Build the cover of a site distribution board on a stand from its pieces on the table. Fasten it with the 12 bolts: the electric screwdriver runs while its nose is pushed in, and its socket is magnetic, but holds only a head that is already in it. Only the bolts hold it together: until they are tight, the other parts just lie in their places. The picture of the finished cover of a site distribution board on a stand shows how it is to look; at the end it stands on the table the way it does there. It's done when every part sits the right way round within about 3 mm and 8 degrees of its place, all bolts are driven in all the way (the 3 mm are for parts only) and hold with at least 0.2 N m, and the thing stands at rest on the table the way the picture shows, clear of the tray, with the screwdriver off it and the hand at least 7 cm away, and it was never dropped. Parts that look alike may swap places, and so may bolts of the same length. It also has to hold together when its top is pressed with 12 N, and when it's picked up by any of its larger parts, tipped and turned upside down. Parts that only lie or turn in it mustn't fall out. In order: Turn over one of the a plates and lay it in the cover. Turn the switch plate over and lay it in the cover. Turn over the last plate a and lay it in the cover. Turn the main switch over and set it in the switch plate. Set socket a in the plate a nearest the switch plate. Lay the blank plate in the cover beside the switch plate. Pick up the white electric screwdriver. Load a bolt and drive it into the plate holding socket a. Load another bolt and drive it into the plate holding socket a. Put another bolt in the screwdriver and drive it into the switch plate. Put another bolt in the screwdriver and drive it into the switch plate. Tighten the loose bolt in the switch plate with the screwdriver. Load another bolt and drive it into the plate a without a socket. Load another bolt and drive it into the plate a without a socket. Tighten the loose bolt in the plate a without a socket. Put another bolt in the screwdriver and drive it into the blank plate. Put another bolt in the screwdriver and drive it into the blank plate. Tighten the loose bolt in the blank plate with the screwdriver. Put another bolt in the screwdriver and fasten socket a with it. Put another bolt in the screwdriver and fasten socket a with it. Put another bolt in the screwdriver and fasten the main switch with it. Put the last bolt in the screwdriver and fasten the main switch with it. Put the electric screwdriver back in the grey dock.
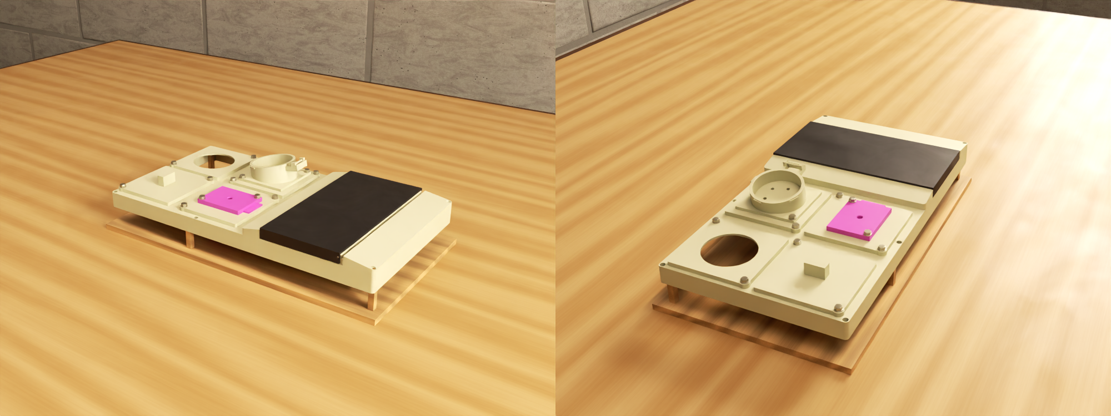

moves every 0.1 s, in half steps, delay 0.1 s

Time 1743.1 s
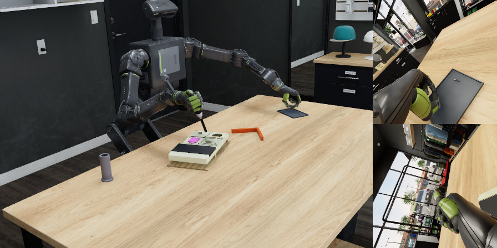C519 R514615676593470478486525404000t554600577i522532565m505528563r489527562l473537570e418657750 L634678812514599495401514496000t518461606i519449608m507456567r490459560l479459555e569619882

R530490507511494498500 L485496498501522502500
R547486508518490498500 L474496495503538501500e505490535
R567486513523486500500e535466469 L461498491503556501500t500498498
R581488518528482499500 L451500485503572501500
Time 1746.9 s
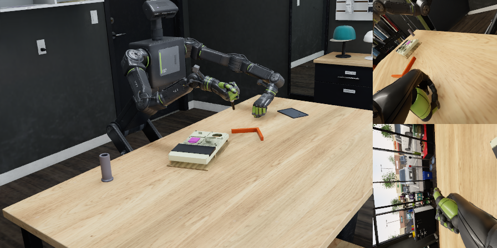C519 R552609684596473492512563423000t554600577i522532565m505528563r489527562l473537570e445641741 L585684794492600501577505563000t517463606i519447608m507456567r490459560l479459555e564622863

Lm500501503l500500502
Lm500501504r500500503
Lm500501503l500500502
Lt500500501r500500502
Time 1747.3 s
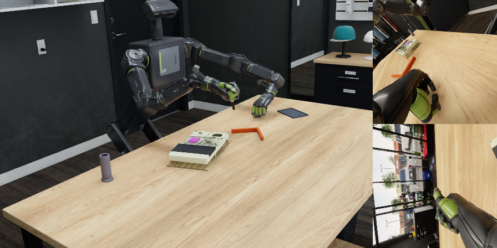C519 R552609684596473492512563423000t554600577i522532565m505528563r489527562l473537570e445641741 L585684794492600501577505563001t517465606i518441608m507457571r490459563l478459556e564622863

Lm499500502r500500502l500500501
L499492503500498500500l500500501
L499486503500496500500t501502500i500499500m500499502r500501502l501501502
L498482504500486500500
L499484506499474503500m500499501e516494542
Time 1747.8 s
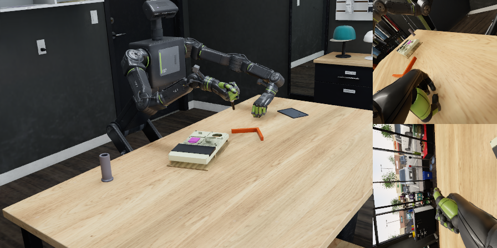C519 R552609684596473492512563423000t554600577i522532565m505528563r489527562l473537570e445641741 L585683794492600501575505565002t517466606i518440608m506457573r490459566l479460559e565622866

L501486509499458506500
L504486510497442507500
L502490511495432508500
L501492509495428508500
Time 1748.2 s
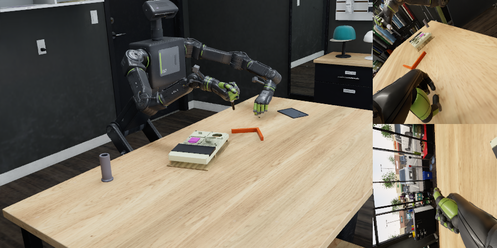C519 R552609684596473493512563423000t554600577i522532565m505528563r489527562l473537570e445641741 L585680795489599497548508588004t518467606i518439608m506457574r490460566l479461559e568622883

L501494509498424508500e506482574
R498498501 L501492509498424508500e506464560
L500492507495434508500
L497494507497444507500
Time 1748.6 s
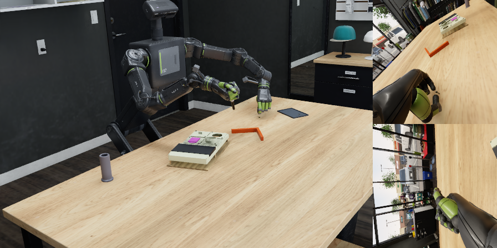C519 R552609684596473493512563423000t554600577i522532565m505528563r489527562l473537570e445640741 L586679797488599489494510599004t518467606i518439608m506457574r490460566l479461559e569616897

L496496505497448507500
L498496504497448507500e498506515
L499496506500448507500e492538517
L499496506500444507500e484558512
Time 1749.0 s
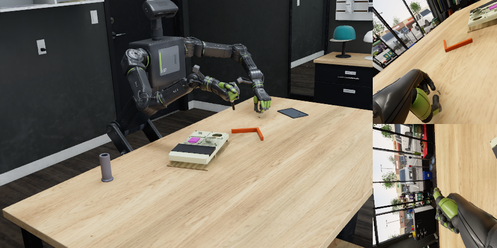C519 R552610684596473492512563423000t554600577i522532565m505528563r489527562l473537570e445641741 L585679798489598483456511589004t518467606i518439608m506457574r490460566l479461559e569617902

L500494507497436507500
L500496507497426507500
L500496504497424507500
L500494504497424507500
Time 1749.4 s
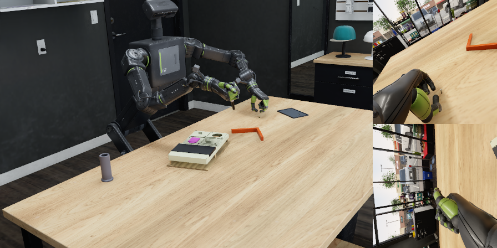C519 R552610684596473492512563423000t554600577i522532565m505528563r489527562l473537570e445640741 L585678799494597476418509557004t518467606i518439608m506457574r490460566l479461559e566627900

L499494506499434506500
L498496504500448504500
L498496504500464504500
L498498504500478504500
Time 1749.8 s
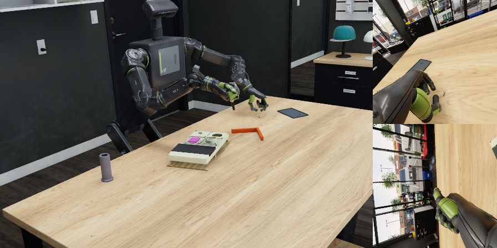C519 R552610684596473492512563423000t554600577i522532565m505528563r489527562l473537570e445640741 L586677799501596473402506518004t518467606i518439608m506457574r490460566l479461559e565631894

L499498503501490502500
hold
hold
hold
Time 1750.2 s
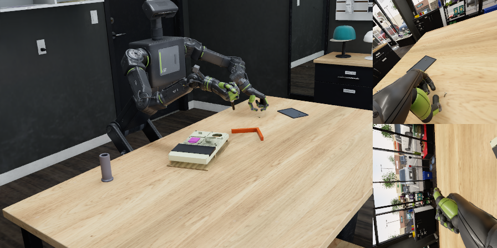C519 R552610684596473492512563423000t554600577i522532565m505528563r489527562l473537570e445640741 L586677800502597474400504508004t518467606i518439608m506457574r490460566l479461559e565632892

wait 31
L498500501
L498506497500504500500
L496512490500508500500e501500494
L496518486499512498500
